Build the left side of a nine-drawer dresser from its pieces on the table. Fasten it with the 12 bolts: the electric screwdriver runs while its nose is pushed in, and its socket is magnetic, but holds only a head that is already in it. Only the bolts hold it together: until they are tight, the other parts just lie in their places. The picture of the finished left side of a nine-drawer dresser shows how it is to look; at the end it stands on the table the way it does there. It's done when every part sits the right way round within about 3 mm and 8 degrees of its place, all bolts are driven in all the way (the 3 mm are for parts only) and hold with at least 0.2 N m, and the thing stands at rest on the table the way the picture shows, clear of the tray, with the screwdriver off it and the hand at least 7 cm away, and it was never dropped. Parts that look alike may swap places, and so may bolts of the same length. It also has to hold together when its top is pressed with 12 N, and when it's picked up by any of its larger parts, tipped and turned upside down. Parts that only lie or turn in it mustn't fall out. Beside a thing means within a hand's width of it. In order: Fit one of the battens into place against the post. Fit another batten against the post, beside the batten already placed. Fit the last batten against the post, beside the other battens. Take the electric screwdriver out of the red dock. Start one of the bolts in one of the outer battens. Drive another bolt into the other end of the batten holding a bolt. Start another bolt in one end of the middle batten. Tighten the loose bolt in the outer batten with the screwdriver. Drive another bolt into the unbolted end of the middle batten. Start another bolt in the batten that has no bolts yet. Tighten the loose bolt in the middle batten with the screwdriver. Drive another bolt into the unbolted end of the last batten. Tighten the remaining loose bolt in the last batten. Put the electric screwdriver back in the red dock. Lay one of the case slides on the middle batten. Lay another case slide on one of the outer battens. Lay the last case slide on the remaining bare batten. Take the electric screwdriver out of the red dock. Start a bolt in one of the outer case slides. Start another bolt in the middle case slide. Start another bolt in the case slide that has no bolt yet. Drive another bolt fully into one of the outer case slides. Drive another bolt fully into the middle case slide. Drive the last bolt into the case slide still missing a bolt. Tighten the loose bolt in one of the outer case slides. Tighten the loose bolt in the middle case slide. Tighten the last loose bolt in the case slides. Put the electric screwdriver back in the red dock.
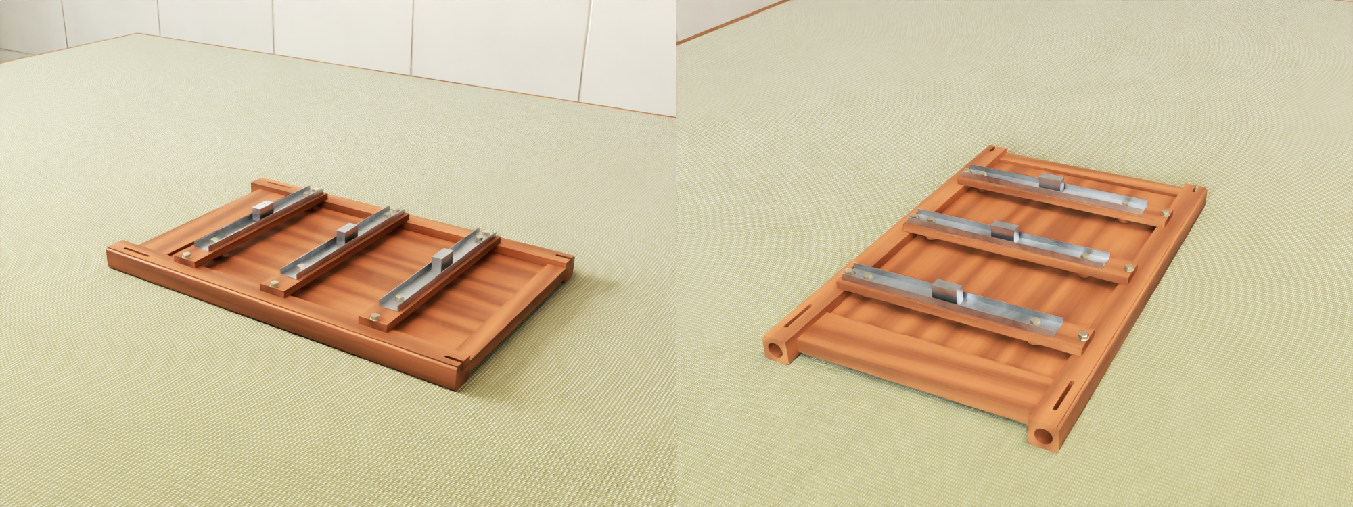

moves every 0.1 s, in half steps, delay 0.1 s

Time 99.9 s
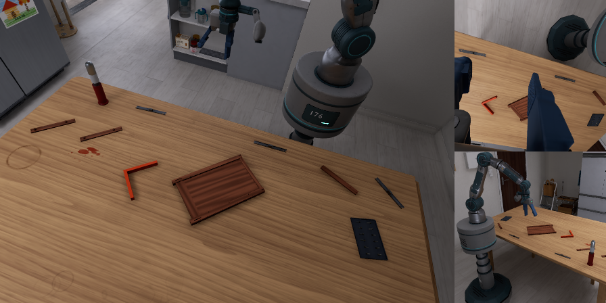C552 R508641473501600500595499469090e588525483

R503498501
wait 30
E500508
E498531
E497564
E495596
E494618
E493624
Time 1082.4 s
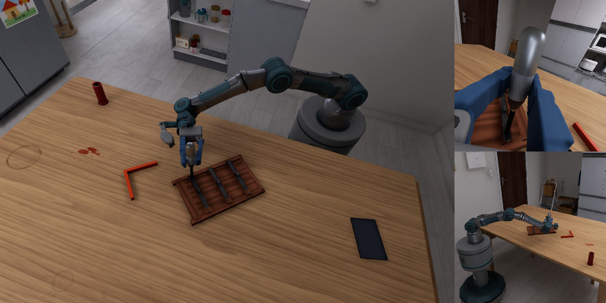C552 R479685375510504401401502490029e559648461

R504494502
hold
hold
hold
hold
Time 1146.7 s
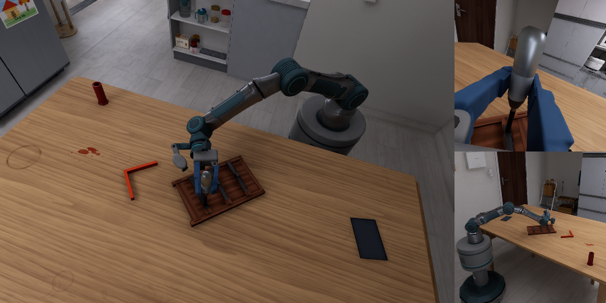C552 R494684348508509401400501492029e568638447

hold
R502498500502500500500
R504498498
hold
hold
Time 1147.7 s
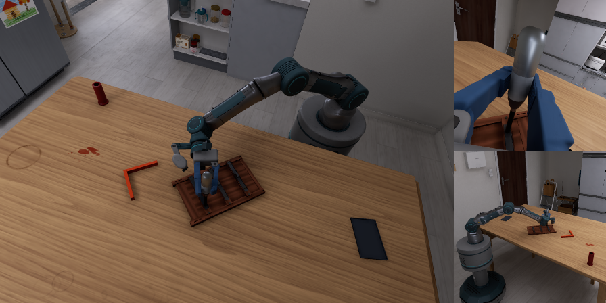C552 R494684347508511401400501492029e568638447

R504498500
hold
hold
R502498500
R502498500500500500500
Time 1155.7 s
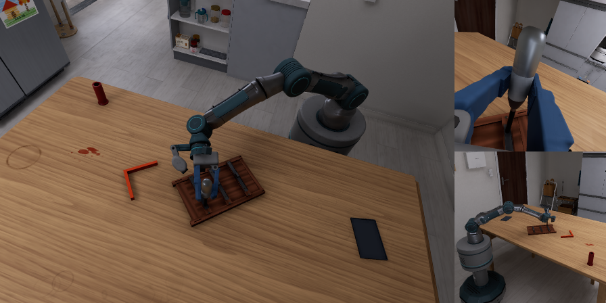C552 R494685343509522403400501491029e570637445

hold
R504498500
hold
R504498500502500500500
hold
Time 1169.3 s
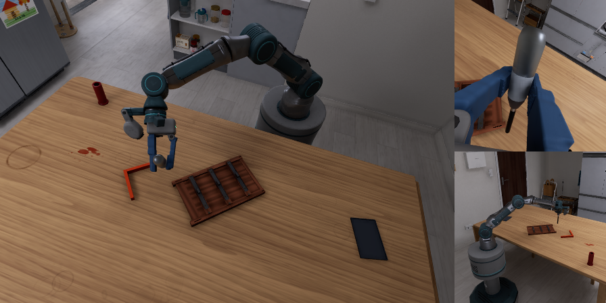C552 R459669357508556418400501491029e535616458

hold
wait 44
R497494508500502500500
R489492517498504500500
R475488534496508502500
R460486551494512504500
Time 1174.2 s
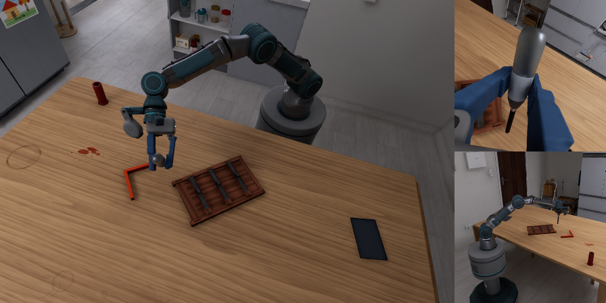C552 R458669359507556417400501493029e535616459

R447482565492516504500
R438480576490520504500
R434480582490520504500
R433480582490520504500
R431480583490522505500
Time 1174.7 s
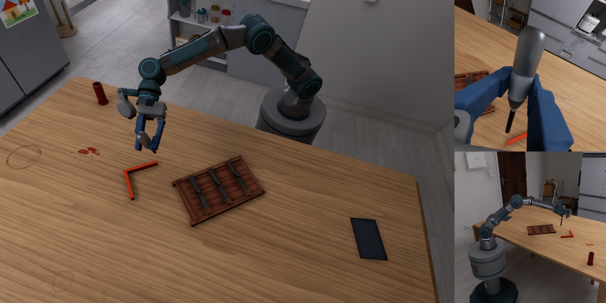C552 R442665376492549413400498508029e534612469

R432478581490522505500
R435478582491522505500
R435484584491524506500
R437486587491524504500
R436484589491522504500
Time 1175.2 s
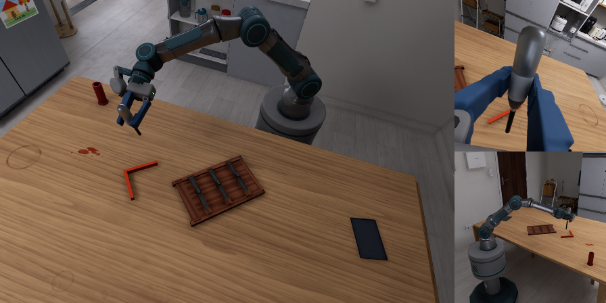C552 R423661398472540413404495528029e531611479

R437484588491522505500
R437482589491524505500
R438482588491524505500
R438482588492524506500
R437484591492524506500
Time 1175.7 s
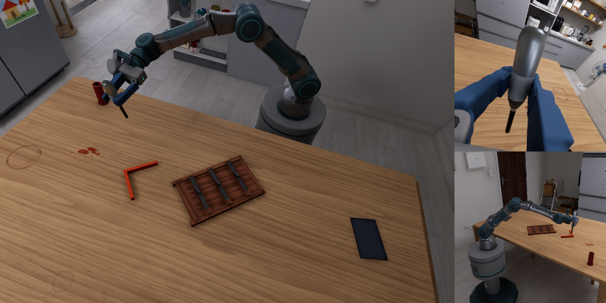C552 R405658422453531418413495548029e528613488

R438484592491524505500
R439484594491524505500
R442484593492524506500
R441484592492524506500
R441482590491524505500
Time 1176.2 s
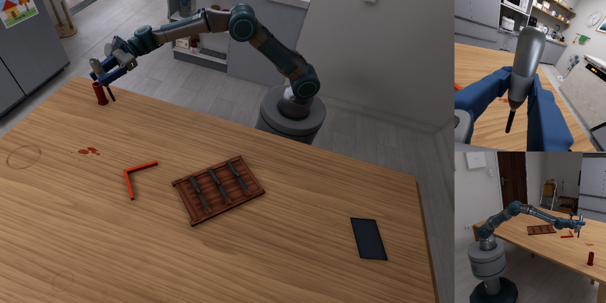C552 R388655447434523428425495566029e523618497

R440484592491524505500
R441482591491526506500
R441482592492526506500
R441482592492526506500
R446490585491522506500
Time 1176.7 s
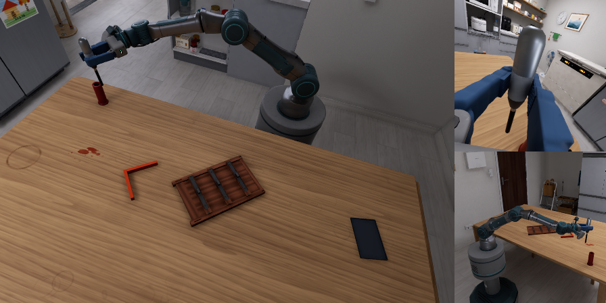C552 R371652472419515443442498581029e517626504

R456502569492518504500
R470516550495514504500
R486528526
R495528509499504502500
R501522503
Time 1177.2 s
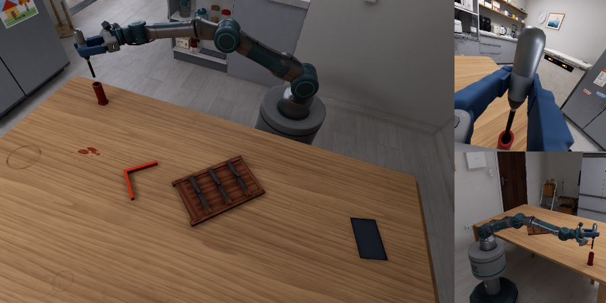C552 R360655488412509454454501589029e512638508

R504510500
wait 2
R504496500
hold
R504496500498500499500
hold
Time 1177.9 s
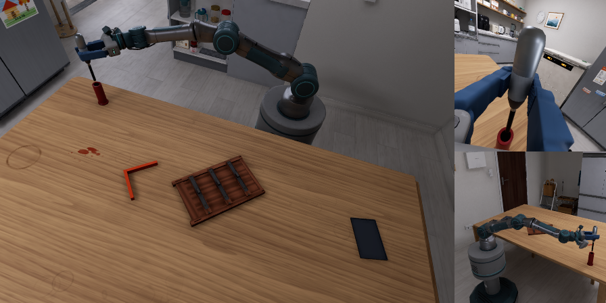C552 R359659488411509455455500589029e511640508

hold
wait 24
R505500503
R505506503
R505520503
R506534501
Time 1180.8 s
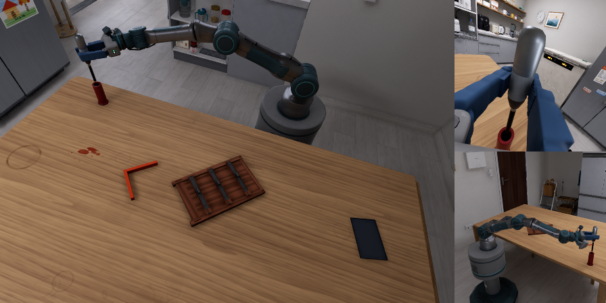C552 R359660488411509455455501589029e511640508

R508548502
R508560502
R506566501
R503566499
R503554499
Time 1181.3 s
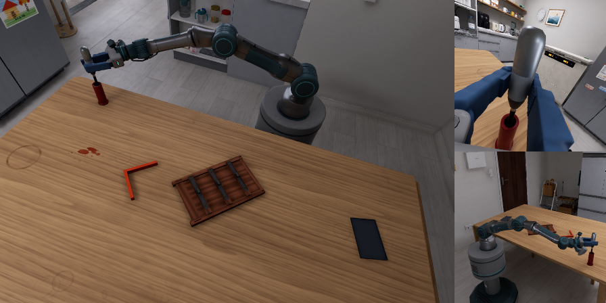C552 R360674489411509455455501589029e509644508

R503538499
R504518500
hold
R504496502
R504496502
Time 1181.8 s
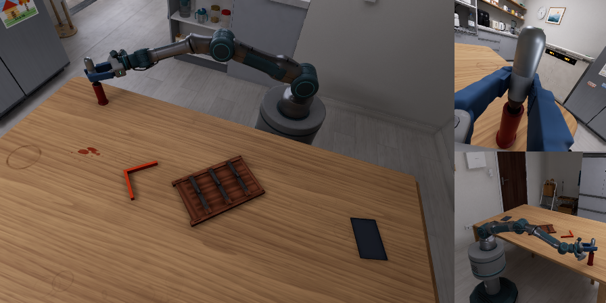C552 R359684488411509455455501589029e508649508

hold
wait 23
R504498502
R504502502
R504506500
R504510500
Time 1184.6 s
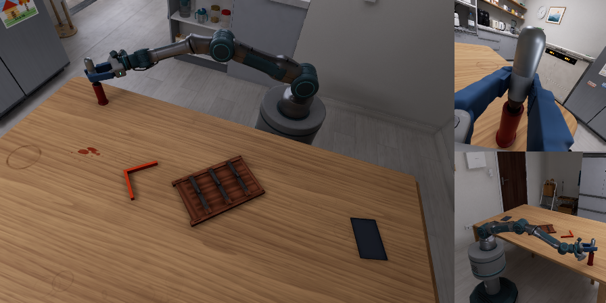C552 R359685488411509455455501589029e508649509

R504512500
R504512500
R504506500
R504500502
R505498503
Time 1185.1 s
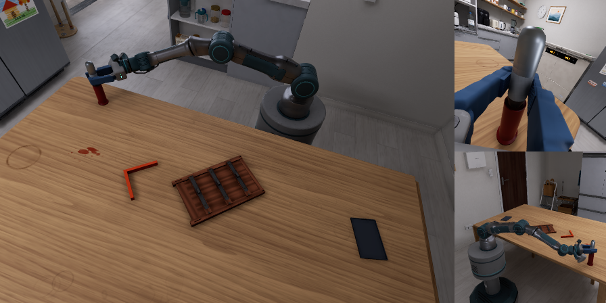C552 R359689488411509455455501589029e507651508

hold
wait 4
R506498501500500500533
hold
hold
hold
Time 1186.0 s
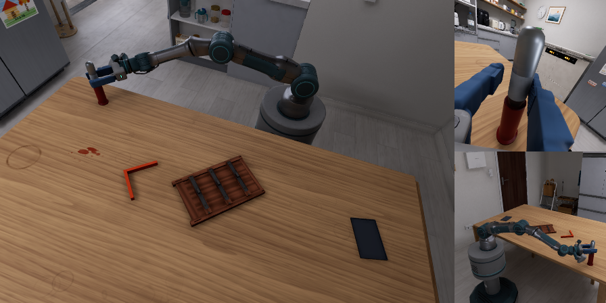C552 R359689488411508455455501590063e507651508

hold
R505498503
R510498507
R521494517
R533490524
R546490533
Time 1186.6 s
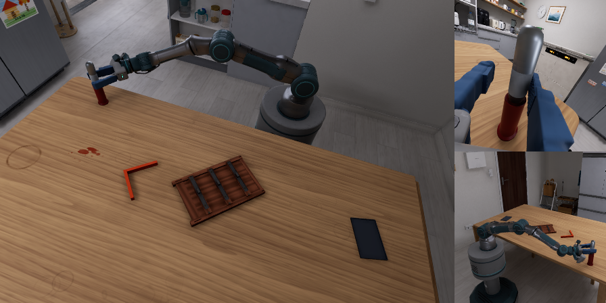C552 R361689490411509455455501589062e508649509

R554492539
R557490538
R553490534
R542494524
R528496515
